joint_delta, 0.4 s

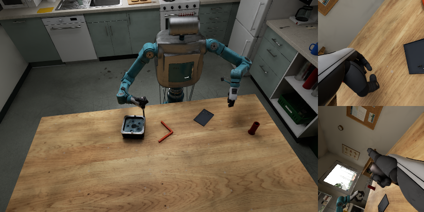R joints 8 39 14 101 132 -64 28, 450 -272 1029, -15 95 28, 98 18 -11, 0, tips 67 95 79, 21 31 70, 5 32 60. L joints 35 61 -23 125 53 -76 29, 480 290 902, 0 0 -100, -97 25 0, 6, tips 18 -32 107, 18 -62 108, 6 -44 74. Torso joints 251. Base. Camera 1314 -293 1902, -66 6 -75, 12 99 -3

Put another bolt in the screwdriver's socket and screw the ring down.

R498494497496499498495500t497501501i501501495m501503497 L502499499499500498500499t500500499i500501500m500500500
